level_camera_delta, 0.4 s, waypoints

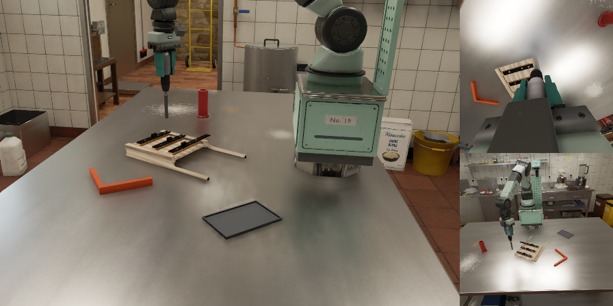R -198 244 1324, 0 100 1, 62 -1 78, 34. Camera 469, 1 36 93, 100 -3 0

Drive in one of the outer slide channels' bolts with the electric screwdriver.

R488518464500488500466
